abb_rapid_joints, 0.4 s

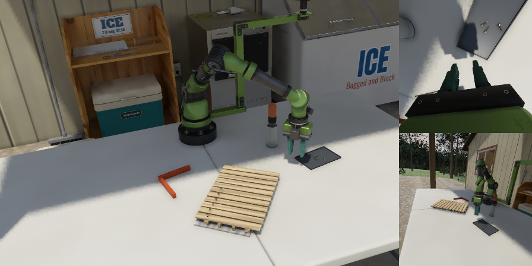R joints -5 45 46 92 -54 69 87, 365 283 820, -3 1 -100, 69 72 -1, 34. Camera 1477 -346 1622, -85 20 -49, 27 96 -8
MoveAbsJ [-5.2,45.3,46.5,92.5,-53.8,69.1,86.8], vmax, fine, tool0;
g_MoveTo 34.1;

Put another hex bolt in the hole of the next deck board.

MoveAbsJ [-15.4,55.8,48.6,79.4,-57.3,76.0,67.7], vmax, fine, tool0;
